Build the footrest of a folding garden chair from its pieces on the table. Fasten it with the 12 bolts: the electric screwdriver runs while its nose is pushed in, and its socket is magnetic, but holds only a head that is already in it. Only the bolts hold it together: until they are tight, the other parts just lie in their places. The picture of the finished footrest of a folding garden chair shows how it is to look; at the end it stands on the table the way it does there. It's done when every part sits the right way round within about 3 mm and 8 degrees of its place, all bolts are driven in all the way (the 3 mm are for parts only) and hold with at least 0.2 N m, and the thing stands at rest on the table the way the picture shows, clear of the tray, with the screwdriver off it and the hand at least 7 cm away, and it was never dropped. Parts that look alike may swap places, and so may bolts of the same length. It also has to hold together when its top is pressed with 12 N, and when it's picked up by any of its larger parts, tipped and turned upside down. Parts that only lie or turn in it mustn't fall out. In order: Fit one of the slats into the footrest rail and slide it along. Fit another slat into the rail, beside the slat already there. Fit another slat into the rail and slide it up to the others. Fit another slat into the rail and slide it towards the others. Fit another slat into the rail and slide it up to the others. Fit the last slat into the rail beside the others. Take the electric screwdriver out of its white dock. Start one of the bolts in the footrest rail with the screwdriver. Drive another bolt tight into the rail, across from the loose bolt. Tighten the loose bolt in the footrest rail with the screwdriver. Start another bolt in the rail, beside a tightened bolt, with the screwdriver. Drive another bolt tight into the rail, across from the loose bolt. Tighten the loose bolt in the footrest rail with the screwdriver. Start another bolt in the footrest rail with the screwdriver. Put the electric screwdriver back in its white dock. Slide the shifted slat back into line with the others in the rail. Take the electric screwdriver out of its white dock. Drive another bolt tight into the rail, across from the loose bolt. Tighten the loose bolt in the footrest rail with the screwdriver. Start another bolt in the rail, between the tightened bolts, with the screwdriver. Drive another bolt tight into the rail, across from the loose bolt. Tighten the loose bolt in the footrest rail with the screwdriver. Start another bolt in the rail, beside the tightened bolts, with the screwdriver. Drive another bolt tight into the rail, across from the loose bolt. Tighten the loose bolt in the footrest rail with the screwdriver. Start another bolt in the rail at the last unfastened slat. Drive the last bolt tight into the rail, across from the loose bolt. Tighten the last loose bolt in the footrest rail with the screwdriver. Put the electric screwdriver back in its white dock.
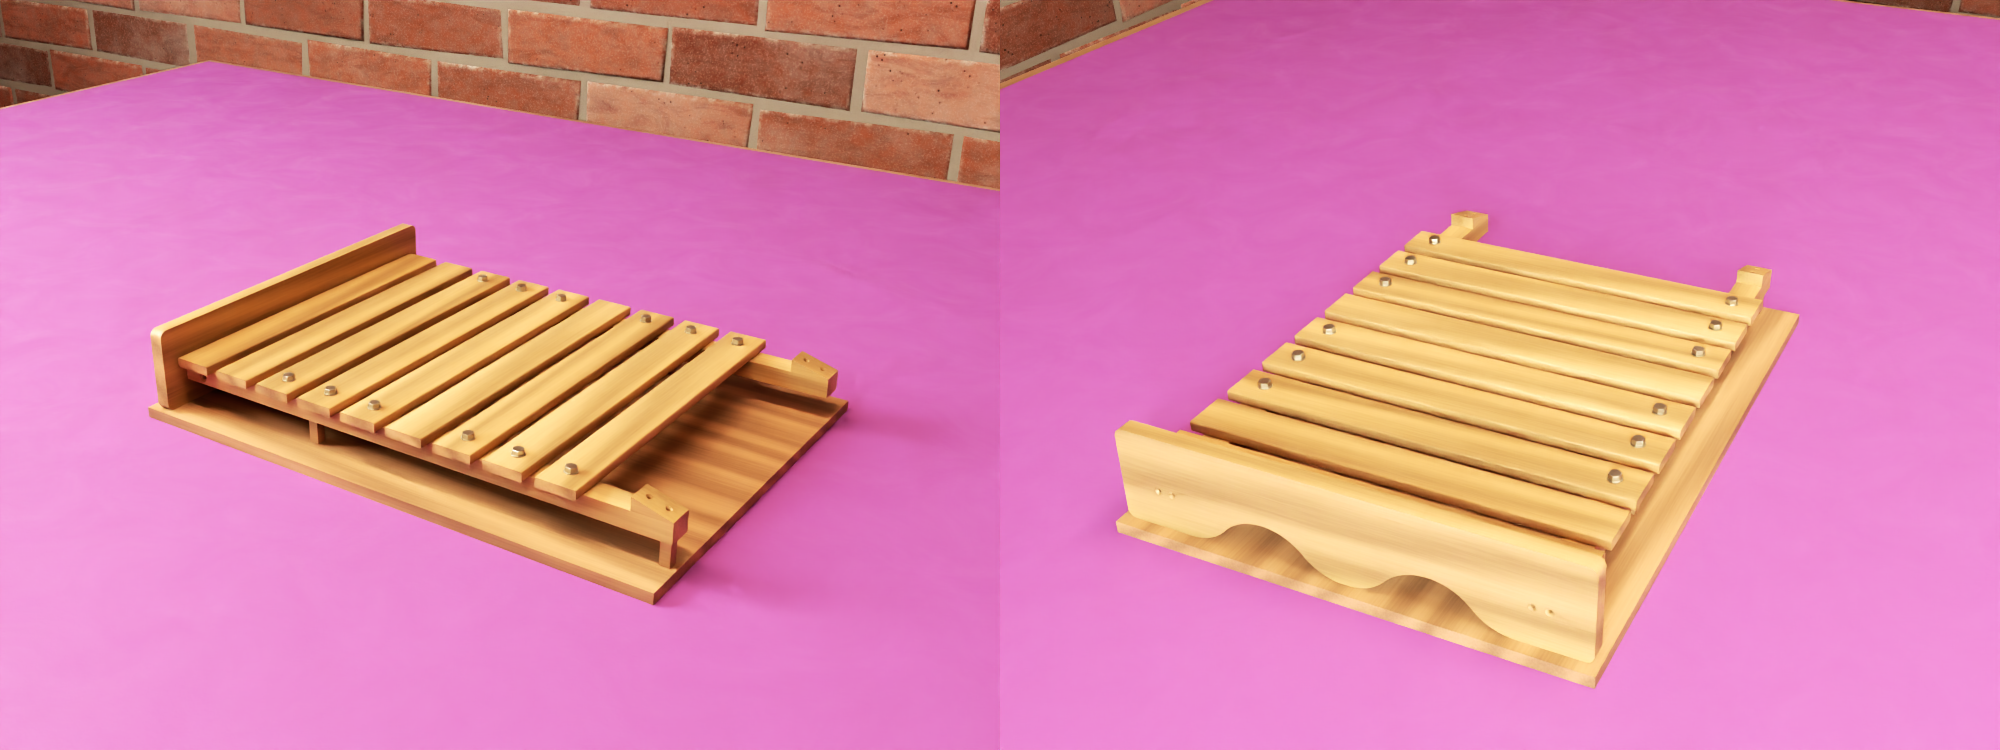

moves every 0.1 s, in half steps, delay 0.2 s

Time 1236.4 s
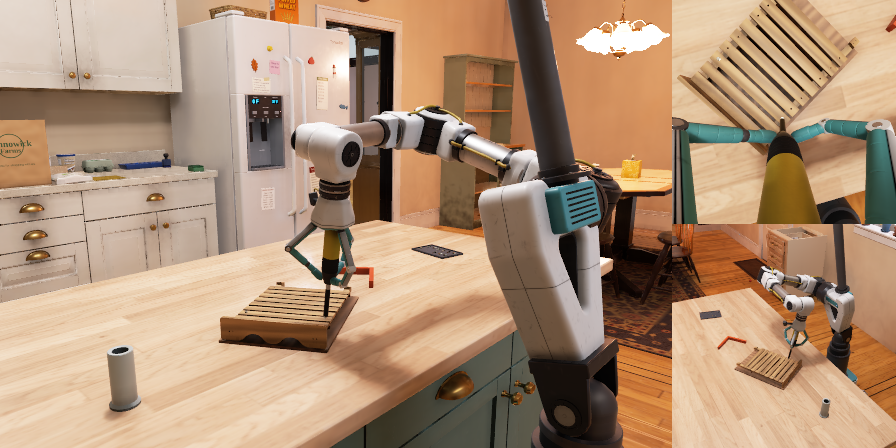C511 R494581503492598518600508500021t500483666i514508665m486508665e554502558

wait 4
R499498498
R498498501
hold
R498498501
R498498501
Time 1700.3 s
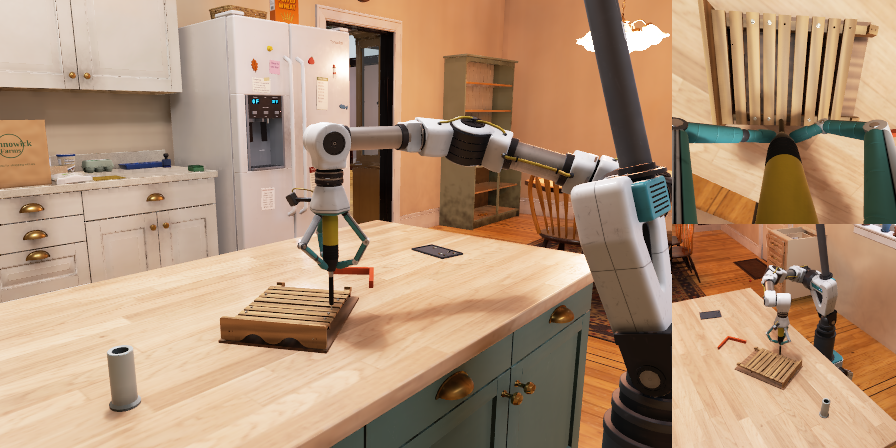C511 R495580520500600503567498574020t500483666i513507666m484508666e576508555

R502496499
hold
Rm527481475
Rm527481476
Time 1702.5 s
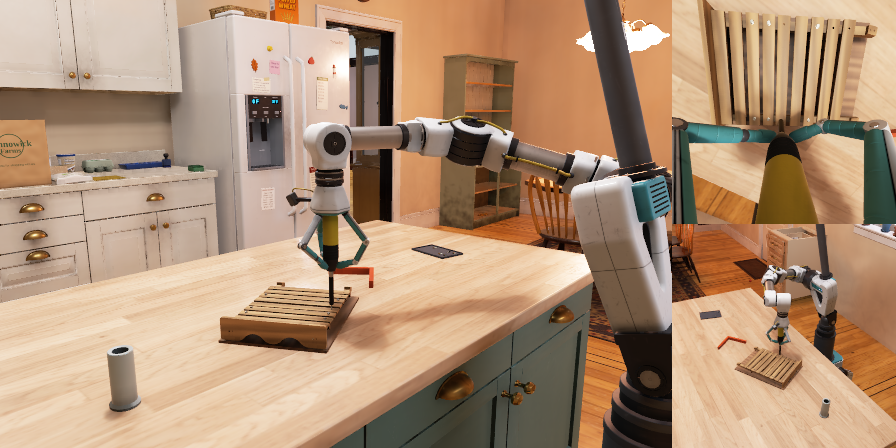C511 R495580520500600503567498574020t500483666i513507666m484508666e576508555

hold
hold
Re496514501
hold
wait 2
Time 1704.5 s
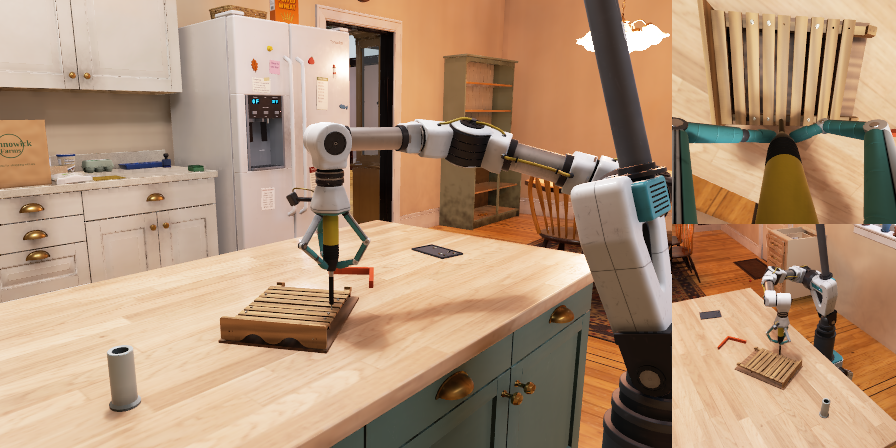C511 R495580520500600503567498574020t500483666i513507666m484508666e576509556

hold
R502498499
R500498500
R500498500
R500498500
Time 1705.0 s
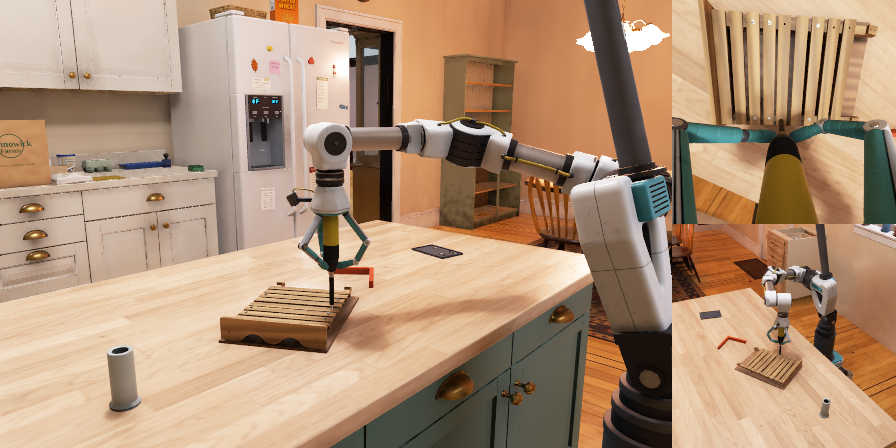C511 R495580520500600504567498574020t500483666i513507666m484508666e576509556

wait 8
R503498500
hold
R503500500
hold
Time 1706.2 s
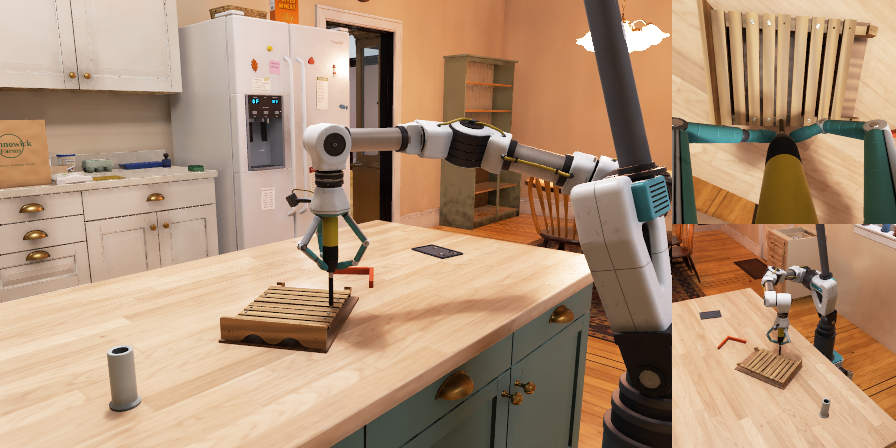C511 R495580520500600503567498574020t500483666i513507666m484508666e576509556

R503498500
R501498502
hold
R503498500
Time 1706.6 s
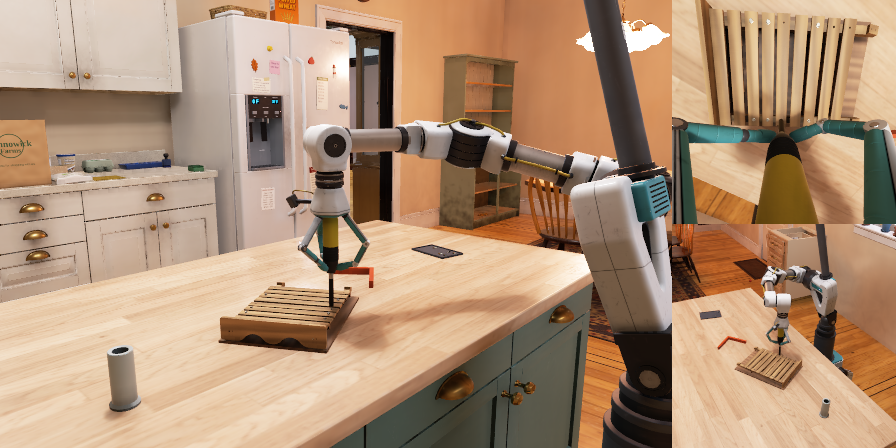C511 R495581520500600503567498574020t500483666i513507666m484508666e576510556

R502498499
R503498497
R502500499
hold
R502500499
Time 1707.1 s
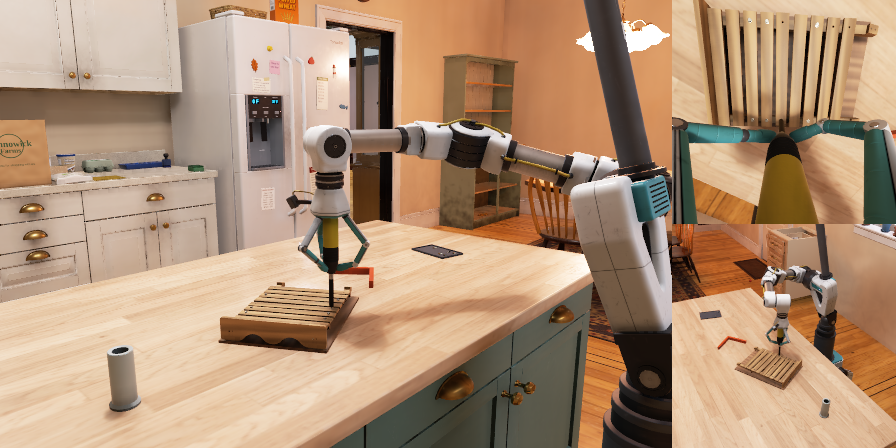C511 R495581521500600503567498574020t500483666i513507666m484508666e576510557

Rm527481475
R502498499
hold
Rm527481476
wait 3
Re491536505
hold
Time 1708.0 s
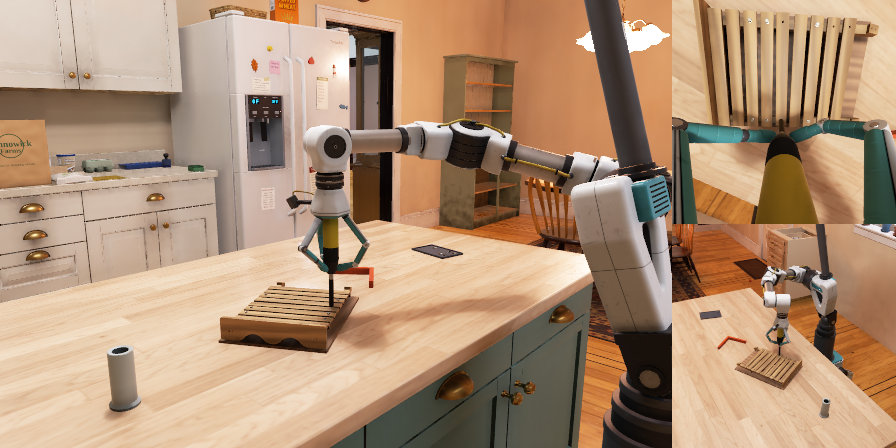C511 R495581521500600503567498574020t500483666i513507666m484508666e576510557

hold
hold
hold
hold
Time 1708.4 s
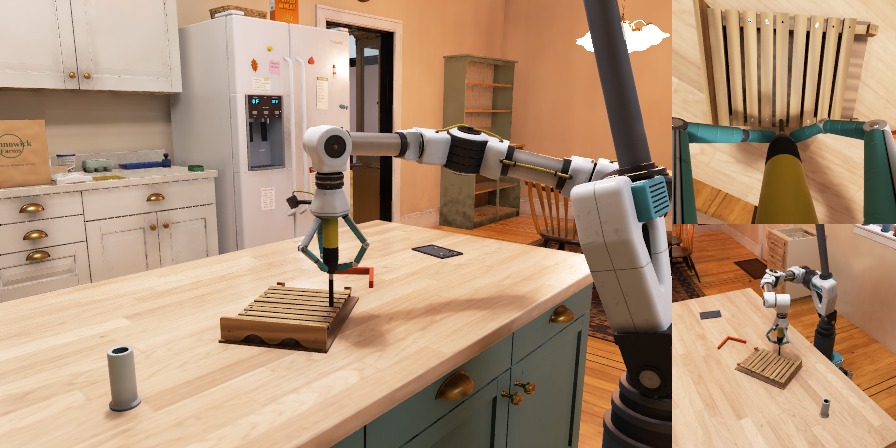C511 R495581521500600503567498574020t500483666i513507666m484508666e575514558

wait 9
R503498497
hold
R505496496
hold
R503496495
hold
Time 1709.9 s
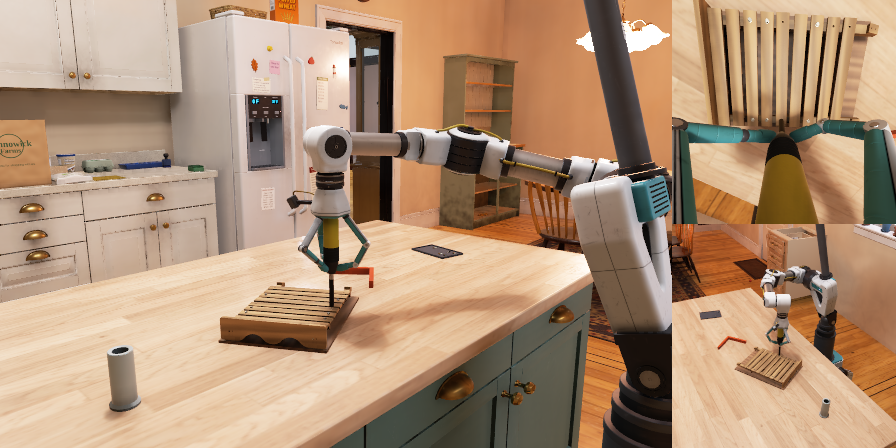C511 R495581521499600503567498574020t500483666i513507666m484508666e575514558

R505496496
R503496497
R502498499
R500498500
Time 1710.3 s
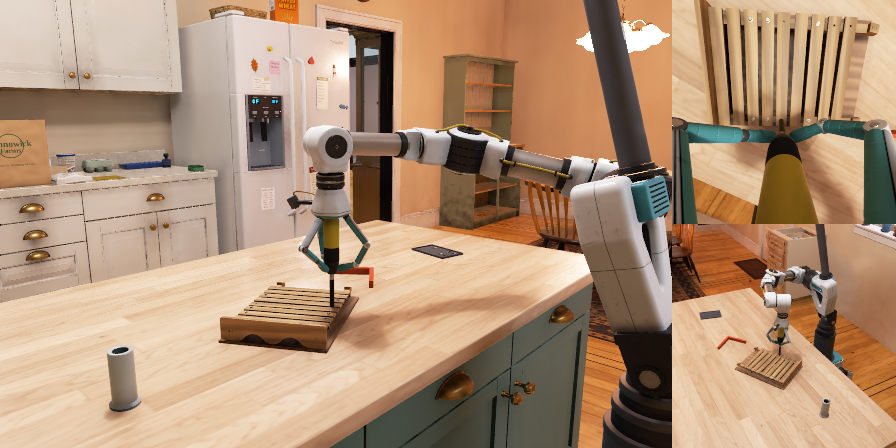C511 R495581520499600504567498574020t500483666i513507666m485508666e575514558

hold
R500498500
hold
hold
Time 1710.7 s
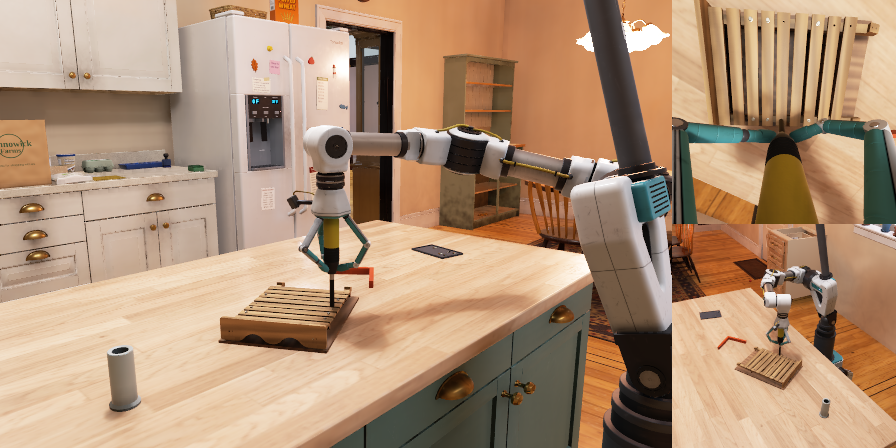C511 R495581520500600503567498574020t500483666i513507666m484508666e575514558

R502496499
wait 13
R502500499
R502504499
R502506499
R502508499
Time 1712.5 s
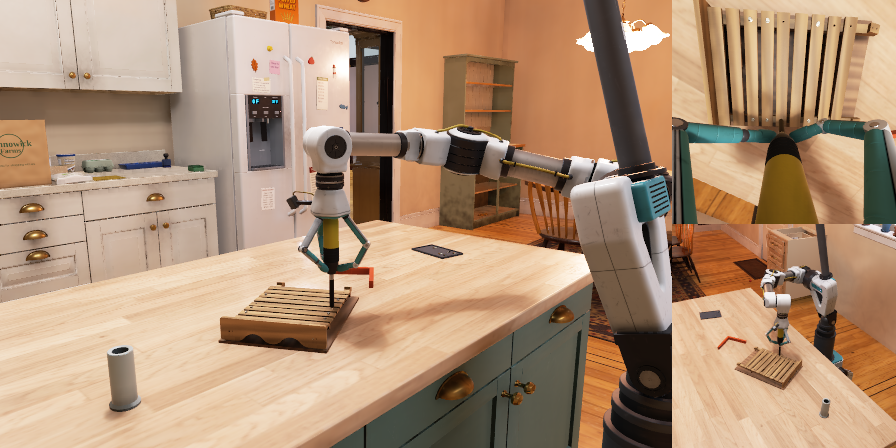C511 R495581521500600503567498574020t500483666i513507666m484508666e575514558

hold
hold
hold
hold
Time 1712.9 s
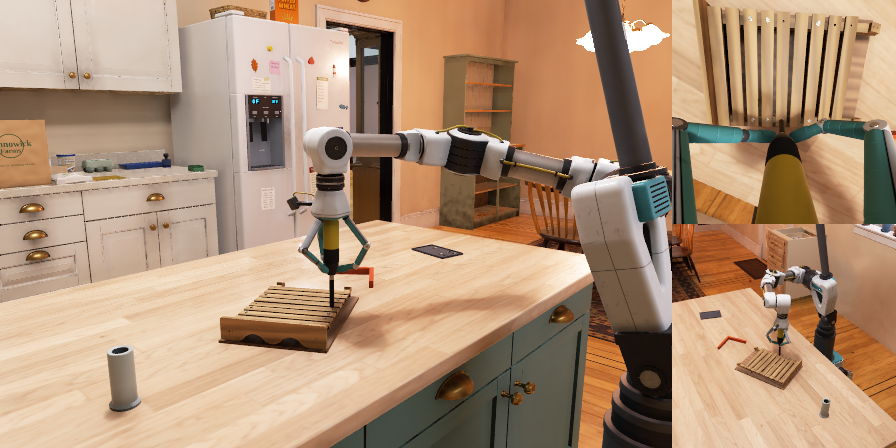C511 R495582521499600503567498574020t500483666i513507666m484508666e575514558

hold
R502506499
hold
hold
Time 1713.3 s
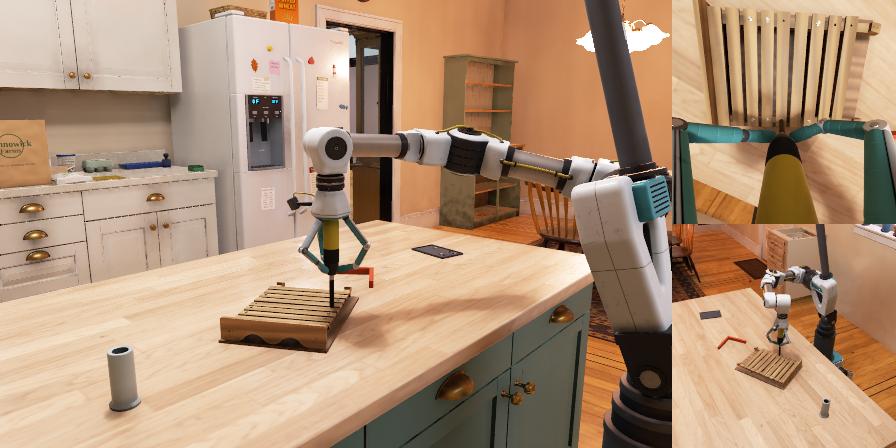C511 R495582521499600503567498574020t500483666i513507666m484508666e575514558

R502504499
hold
hold
hold
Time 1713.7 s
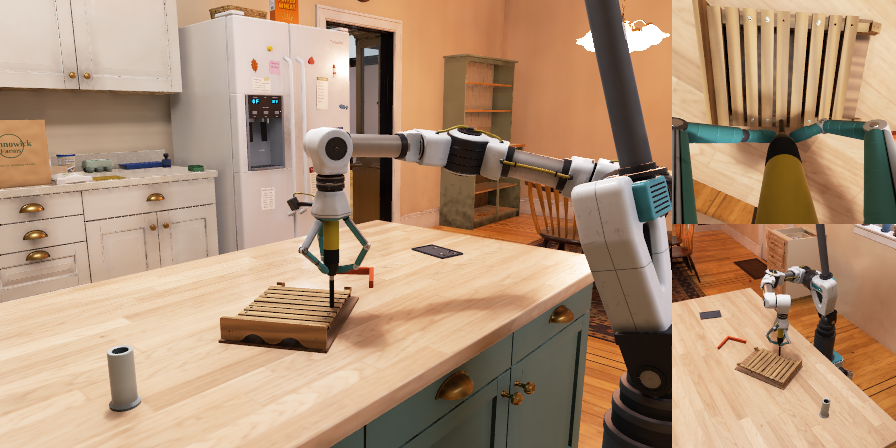C511 R495582521499600503567498574020t500483666i513507666m484508666e575515558

hold
hold
hold
hold
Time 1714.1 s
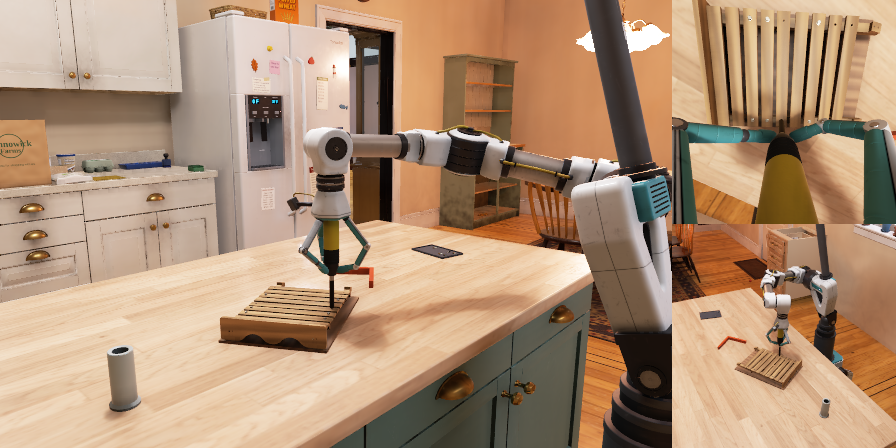C511 R495582521499600503567498574020t500483666i513507666m484508666e575515558

Re494522499
R502500499
R502496499
hold
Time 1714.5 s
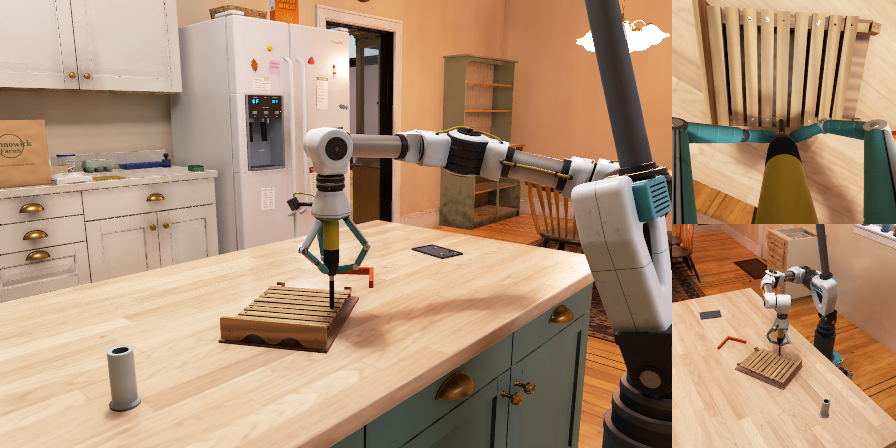C511 R495582521499600503567498574020t500483666i513507666m484508666e575516558

R502496499
hold
hold
hold
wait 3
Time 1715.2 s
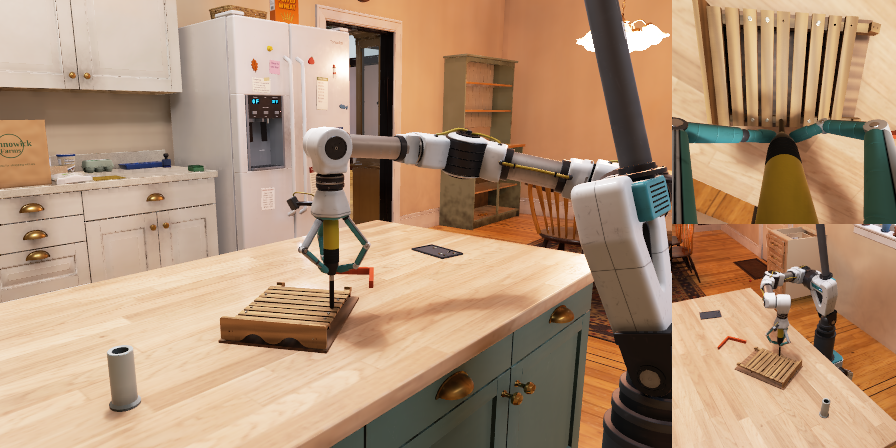C511 R495582521500600503567498574020t500483666i513507666m484508666e575516558

R505498496505500503500
R508498491512500508500
R511498485517500512500
R513498481521500513500
R513500481523500515500
R515500480523500515500
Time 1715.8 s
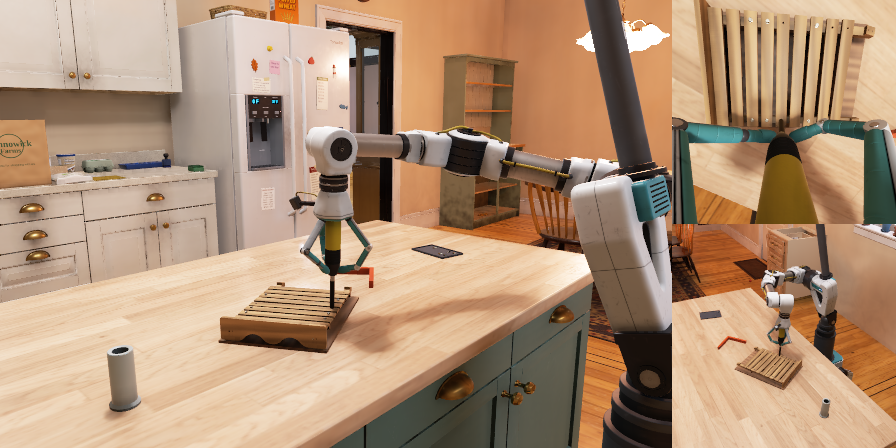C511 R496582520495599510567496574020t500483666i513507666m484508666e575513558

R514500483521500516500
R514502483521500516500
R514502483523500515500
R513504481523500515500
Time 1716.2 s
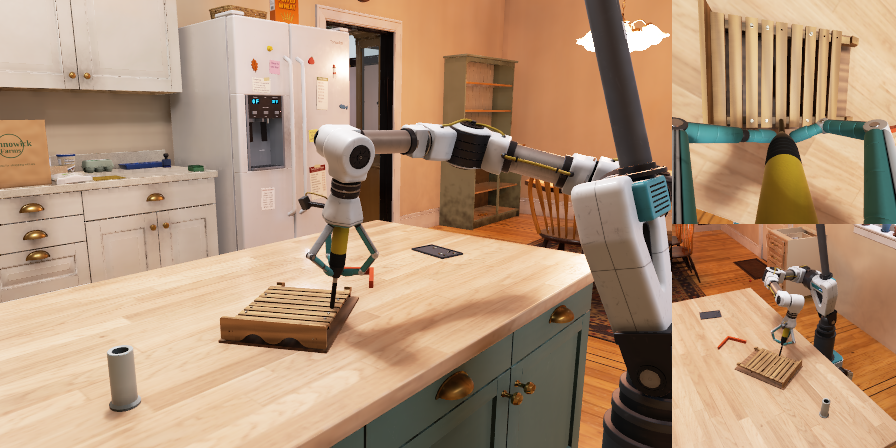C511 R497582518487597521567493574020t500483666i513507666m484508666e576510558

R513504481523500515500
R513504481523500515500
R511502485517500512500
R508496491511500507500
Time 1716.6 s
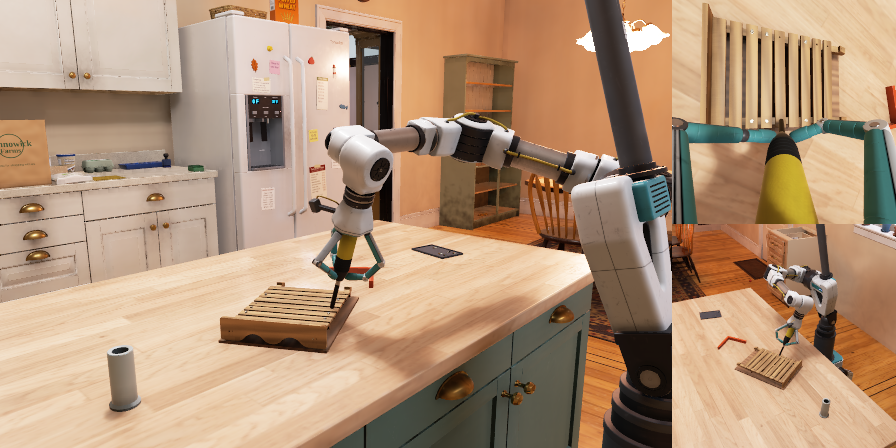C511 R499582516477591534568490572020t500483666i513507666m485508666e576505553

R508488494
R511482494m527481477
R515478493
R521476493
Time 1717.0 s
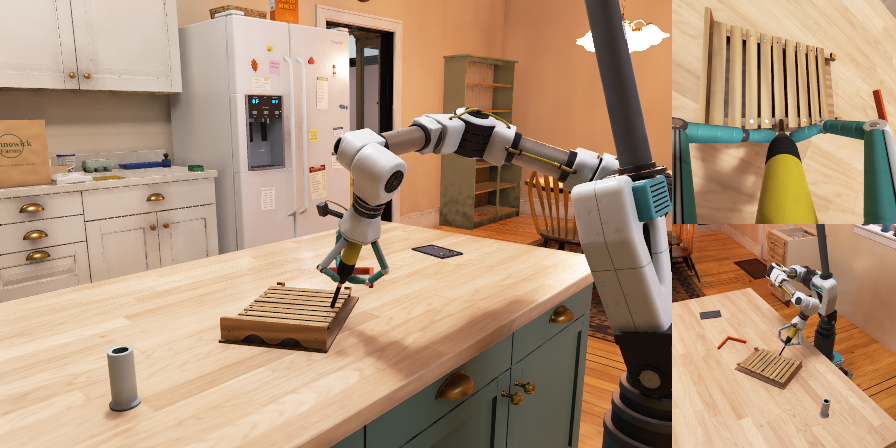C511 R499582515473588540569488572020t500483666i513507666m484508666e576503551

R519480495m527481476
R513486497
hold
hold
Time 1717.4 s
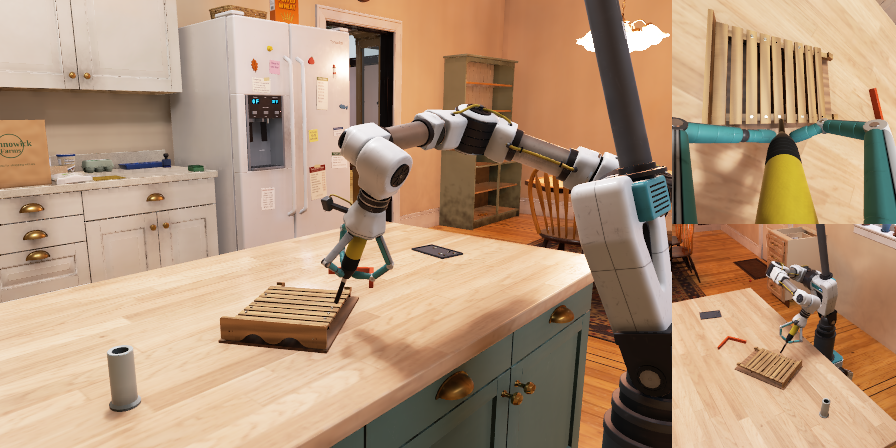C511 R502579514473588540569488572020t500483666i513507666m484508666e577501552

hold
hold
hold
hold
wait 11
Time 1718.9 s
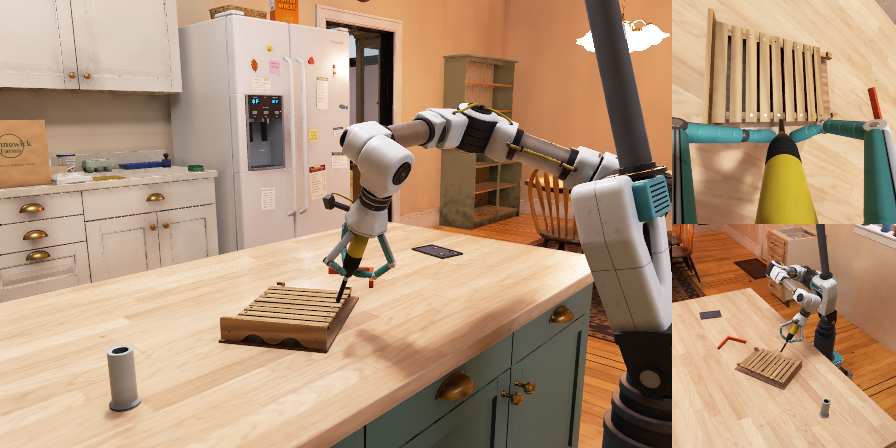C511 R502579514473588540569488572020t500483666i513507666m484508666e577501552

hold
R503490497
R503480497
R503470497
R503468497
R502474499
R502482499
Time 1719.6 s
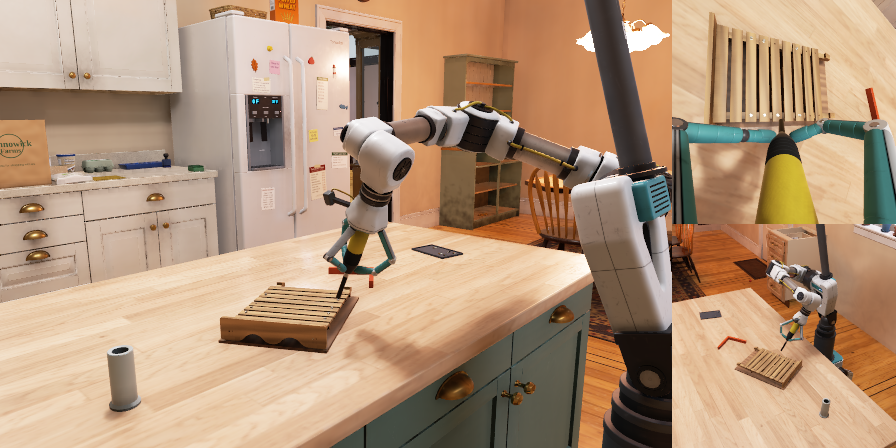C511 R503576514473588540569488572020t500483666i513507666m484508666e578499552

hold
hold
hold
hold
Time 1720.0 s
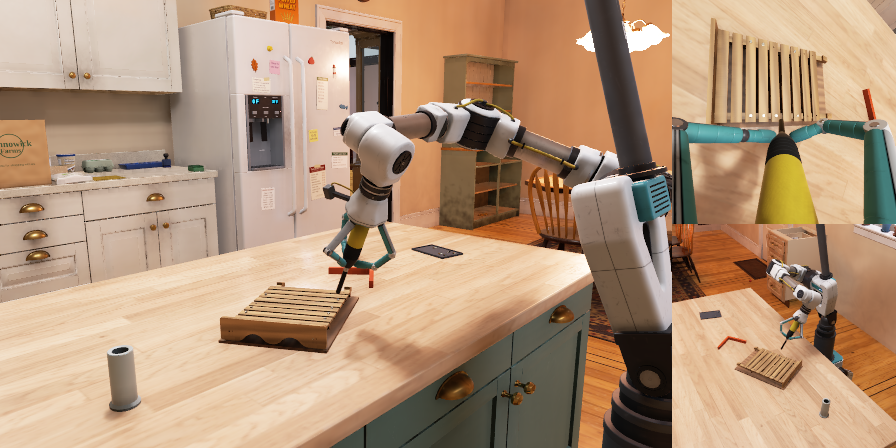C511 R502574514473588540569488572020t500483666i513507666m484508666e578499552

hold
B501498500
B503489500
Ri481490485 B506477500
B509464500
Rm527481477 B512453499
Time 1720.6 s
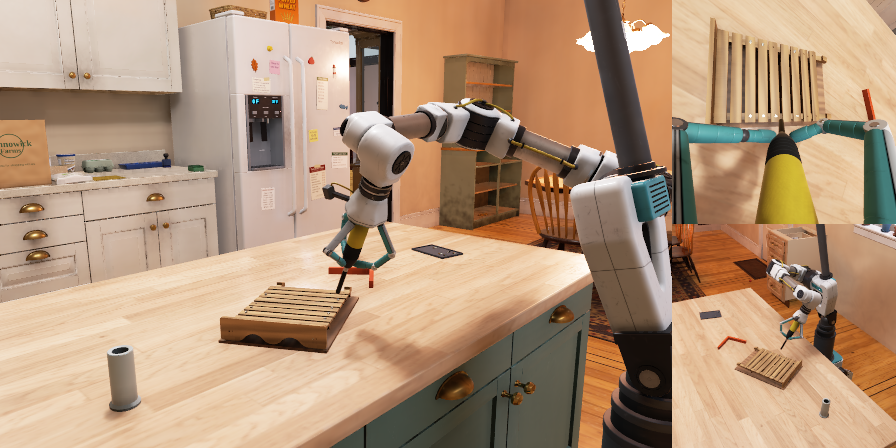C511 R502574514474587541569487571020t500483666i513507666m484508666e579499553

B515444499
R508494504497500500500 B517441500
B517441500
B516443499
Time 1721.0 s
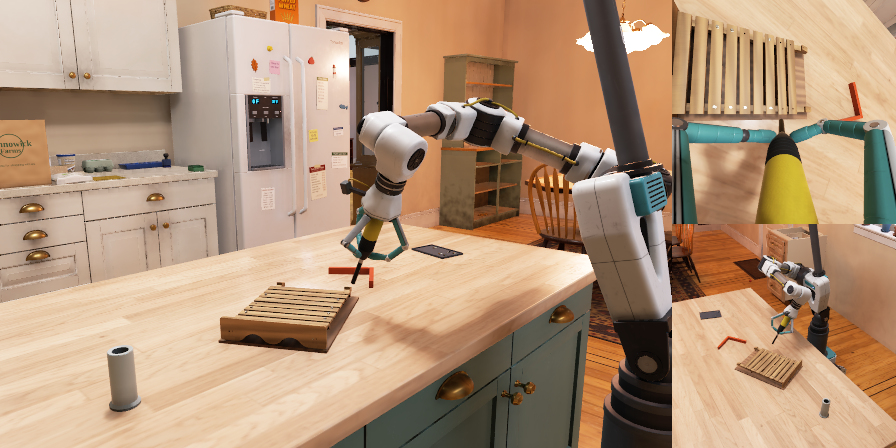C511 R515573537473588540569488571020t500483666i513507666m484508666e593498579

B515446499
B514450500
B512457500
B509466499
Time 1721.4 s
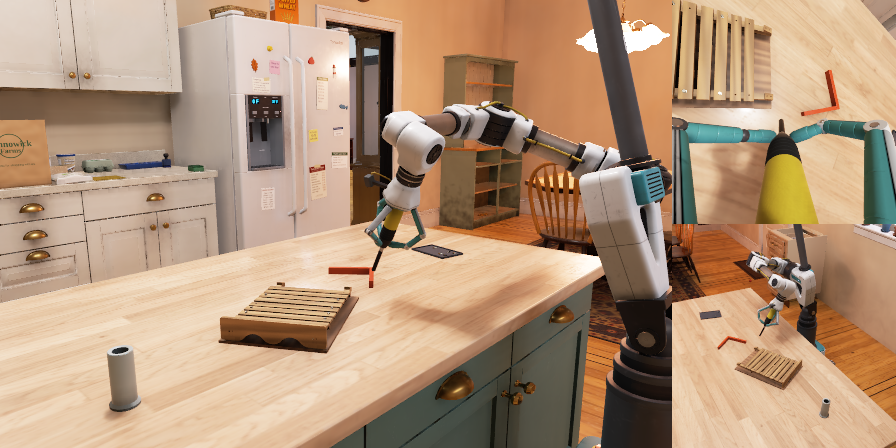C511 R525574556474588540569488571020t500483666i513507666m484508666e600499593

B505479499
hold
hold
hold
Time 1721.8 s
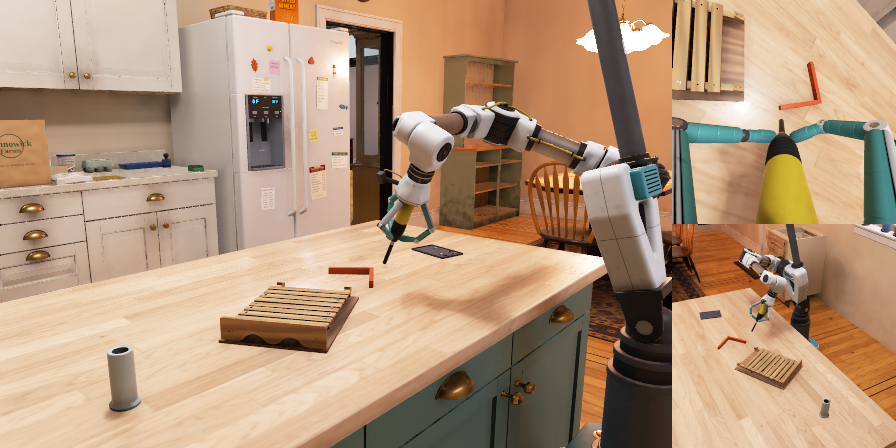C511 R534573572473588539569489571020t500483666i513507666m484508666e608499607

hold
hold
hold
hold
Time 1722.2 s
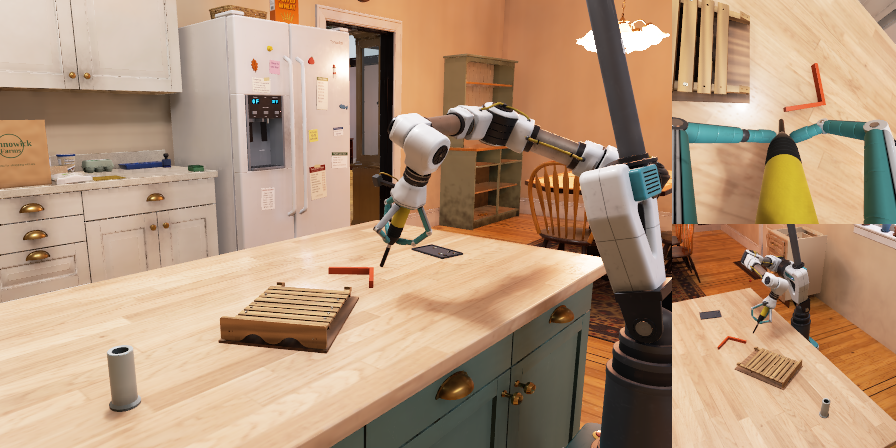C511 R530575566475588541569487571020t500483666i513507666m484508666e607499607

hold
hold
hold
Ri482489485
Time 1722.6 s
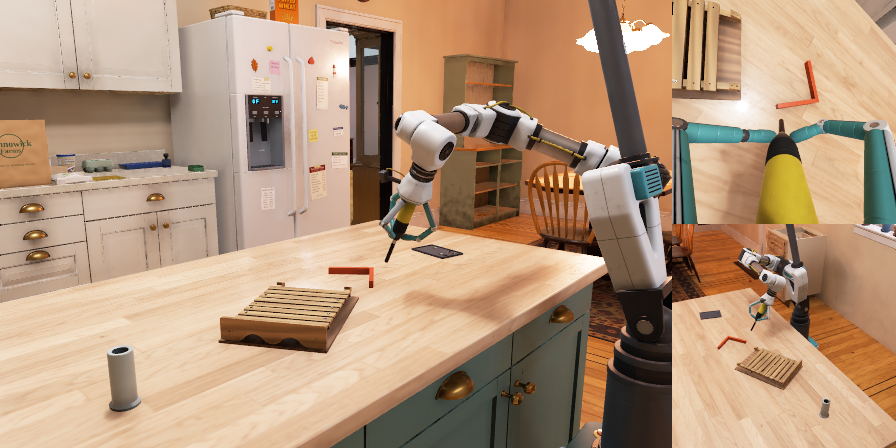C511 R535573572473588539569489571020t500483666i513507666m484508666e609498609

hold
hold
R512490511 B500499500
R513492510
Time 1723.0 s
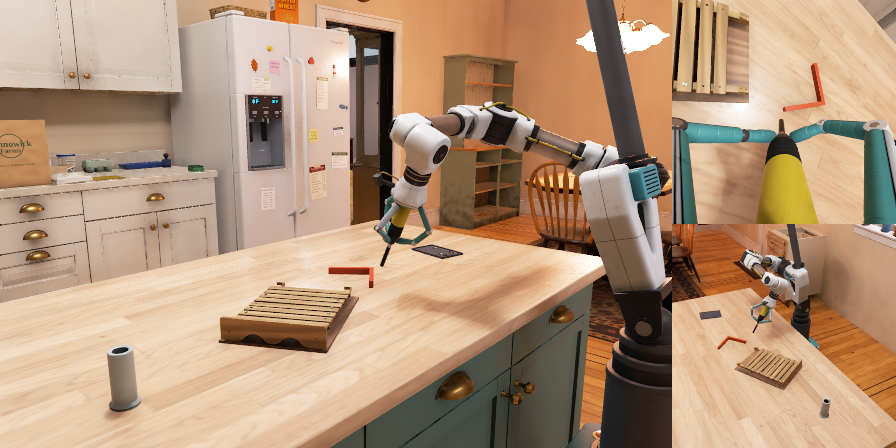C511 R530575567475588541569487571020t500483666i513507666m484507666e608499607

hold
hold
hold
hold
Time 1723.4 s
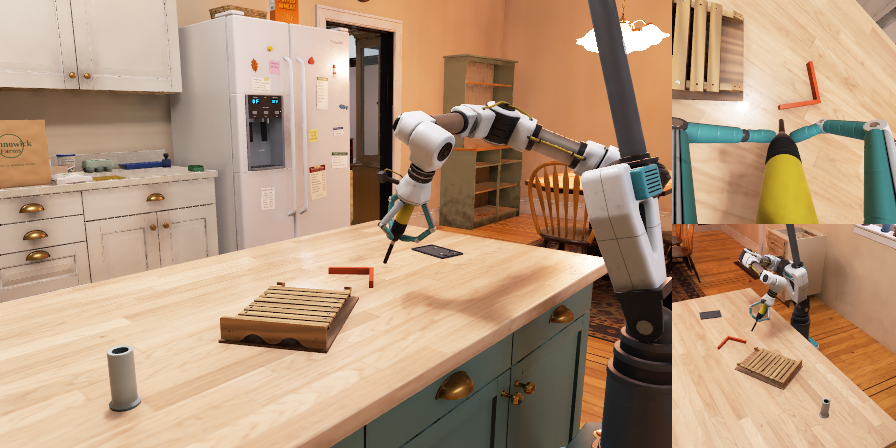C511 R533574570474588539569489571020t500483666i513507666m484508666e608499607

hold
hold
hold
hold
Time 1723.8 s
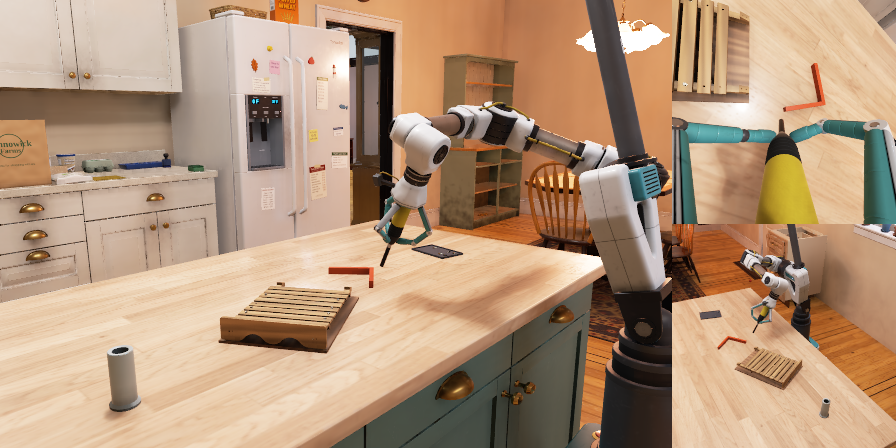C511 R530575567474588540569487571020t500483666i513507666m484507666e607499606

hold
hold
hold
hold
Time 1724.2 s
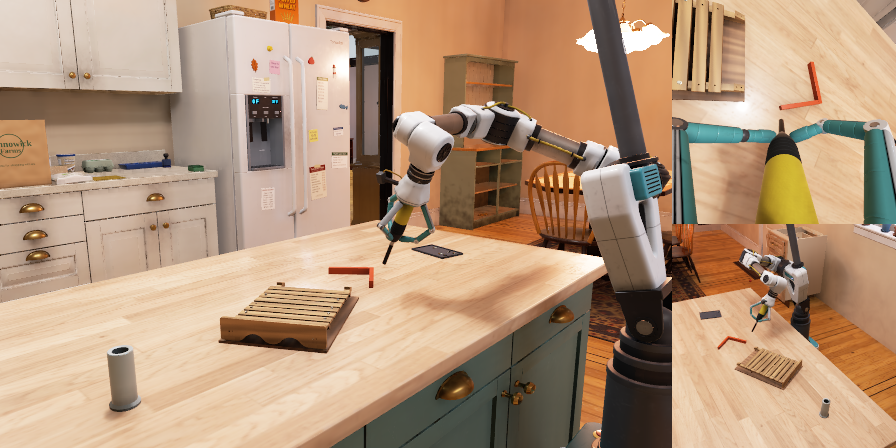C511 R533574570474588540569488571020t500483666i513507666m484508666e608499607

hold
hold
hold
hold
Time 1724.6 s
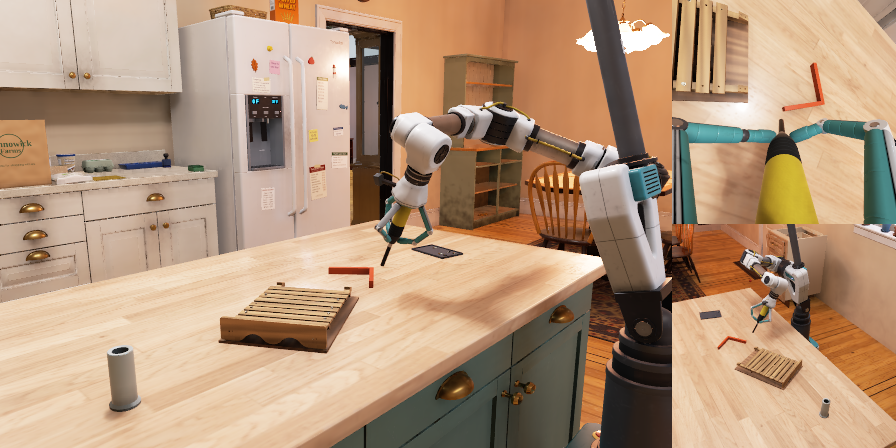C511 R531574568474588540569488571020t500483666i513507666m484507666e607499606

hold
hold
hold
hold
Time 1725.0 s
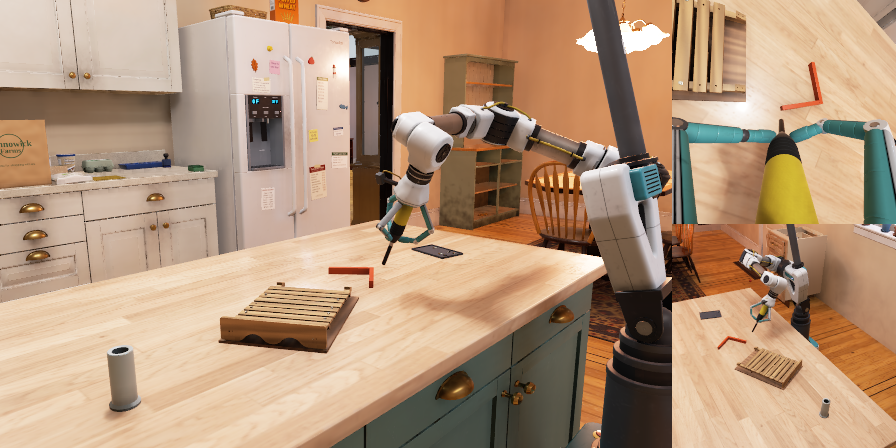C511 R532574569474588540569488571020t500483666i513507666m484508666e608499607

hold
hold
hold
hold
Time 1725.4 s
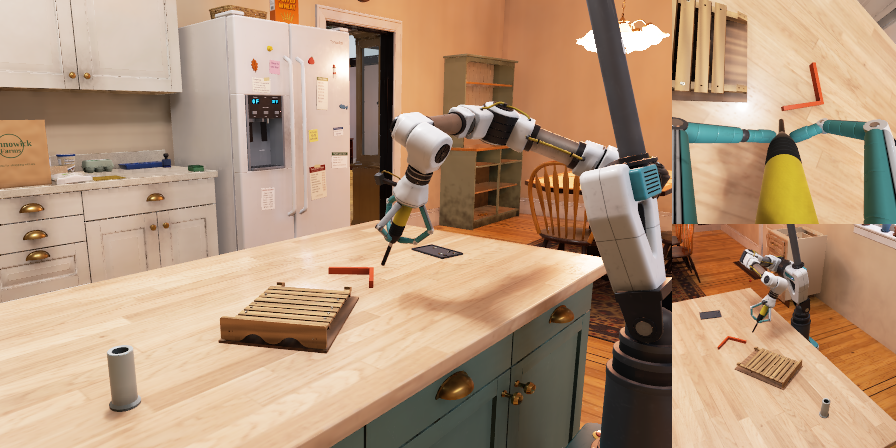C511 R531574568474588540569488571020t500483666i513507666m484507666e607499606

hold
hold
hold
R505492506499498498500
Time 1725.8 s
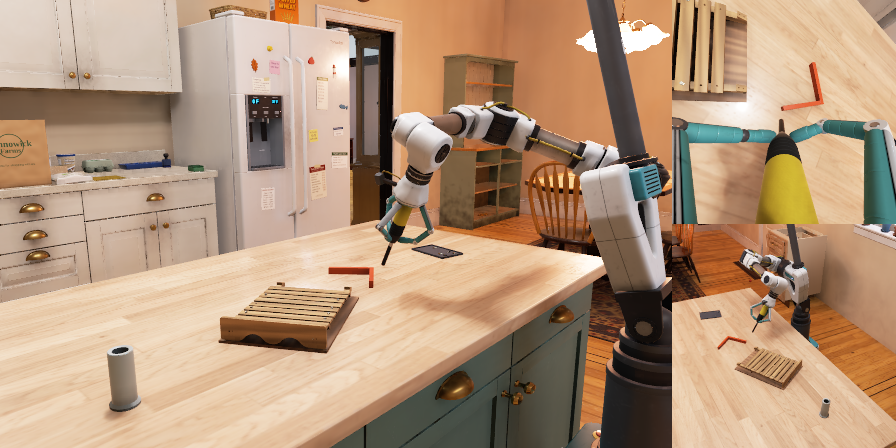C511 R532574569474588540569488571020t500483666i513507666m484508666e607499606

R513482525496498495500
R525474552491496492500
R542472582488494489500
R554478603487492487500
R565484613487492487500m527482476
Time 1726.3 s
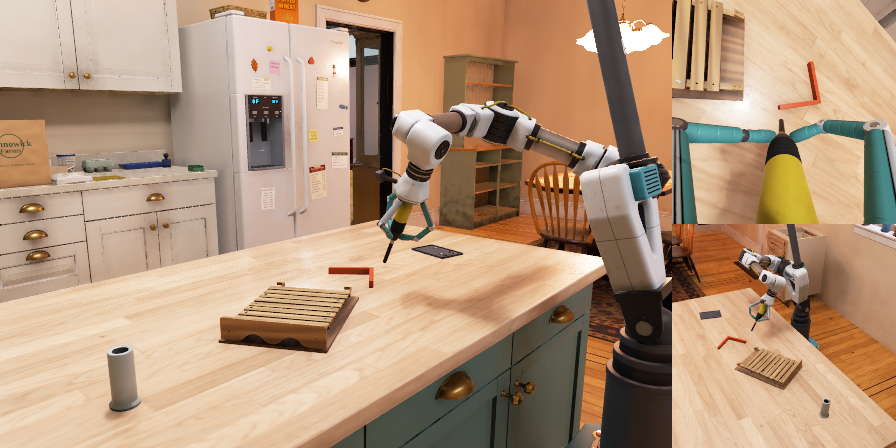C511 R533573572475589538568488572020t500483666i513507666m484507666e609498611

R567490616487492487500
R568494620489494486500
R567496621490494488500
R565500620491494489500
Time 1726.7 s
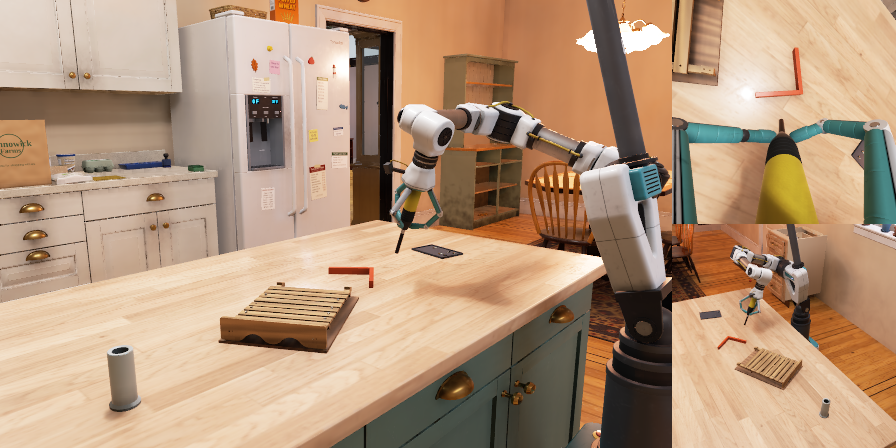C511 R543570590479593530564489576020t500483666i513507666m484508666e620499630

R564504615491494489500
R563508614491494489500
R562510612491494489500
R562512612490494490500e592528567
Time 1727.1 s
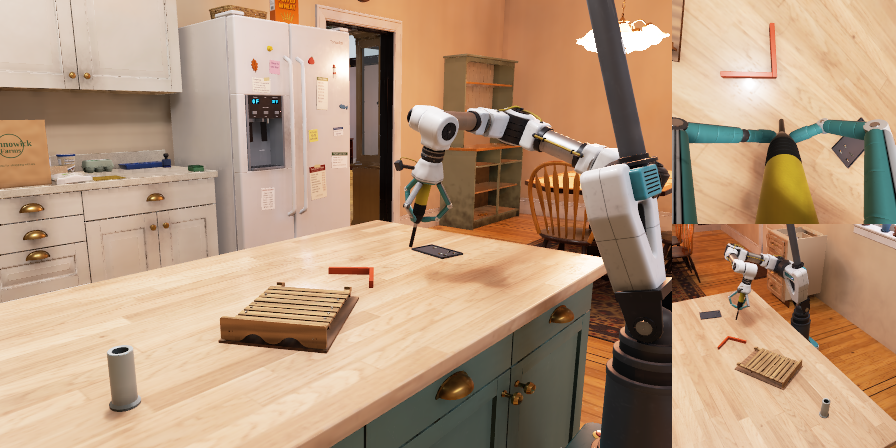C511 R554571610484596524560490580020t500483666i513507666m485508666e635502648

R563512614490494490500
R564512615490494490500
R566512614491494489500
R565516613491494489500i481489485
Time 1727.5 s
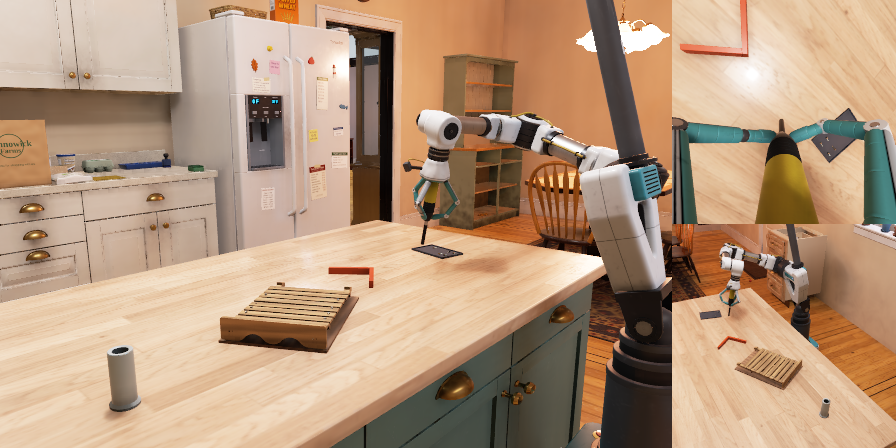C511 R565574629488598518556492582020t500483666i513507666m485508666e651507660

R563520611488494489500
R559526609488492489500
R553532599487492490500
R541532578490492490500m528481476e541530515
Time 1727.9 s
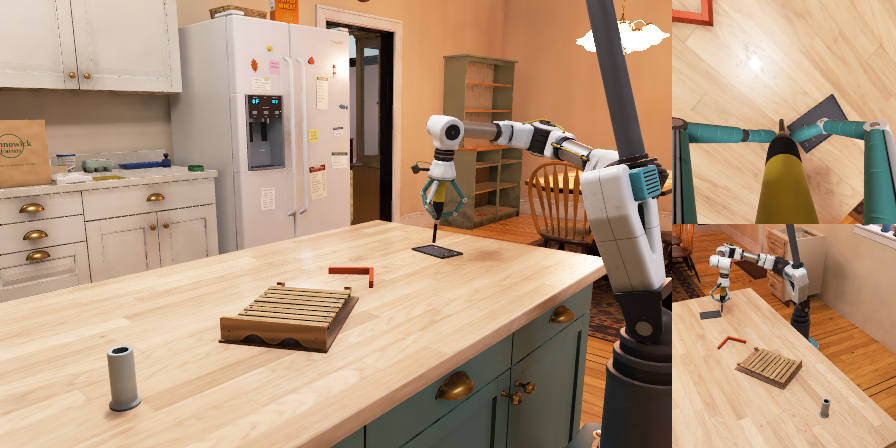C511 R576577649494599511553494585020t500483666i513507666m485508666e665513667

R528526552492494494500
R515514527496498495500m527481476
Rm527482477
hold
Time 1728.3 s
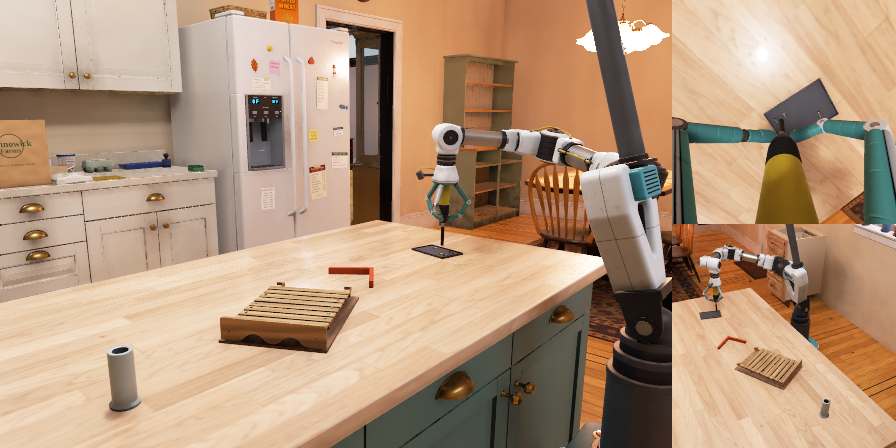C511 R584583663498600504549498587020t500483666i513507666m485508666e673518670

hold
Rm527481476
hold
hold
hold
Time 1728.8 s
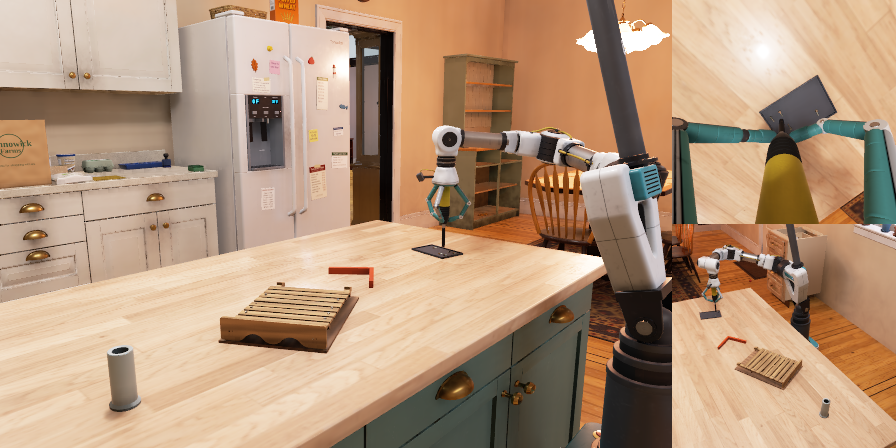C511 R585584664499600503549498587020t500483666i513507666m485508666e674519670

Rm527482477
hold
hold
Rm527481476
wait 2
Rm527482477
R499498496
R496500495
R495502497500502500500m527481476
R495504497
R493504495500504500500
